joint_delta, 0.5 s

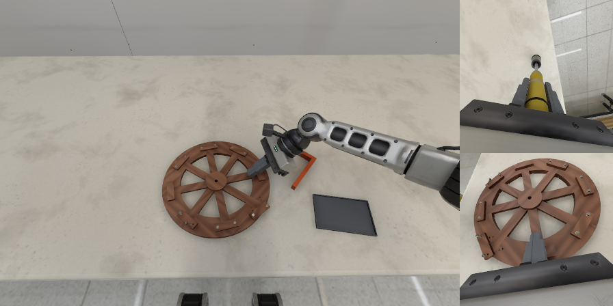R joints 52 34 -78 76 106 -57 -81, 433 -65 26, -15 66 -73, 97 23 1, 0. L joints 70 90 -57 49 -98 100 -160, 264 726 273, 0 0 -100, -88 47 0, 30. Torso joints 437. Base. Head 0 53. Camera 113 0 542, 60 0 -80, 0 -100 0

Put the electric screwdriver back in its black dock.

R495494494490494502498500 L423513425515604390511490 B500500500 E500500
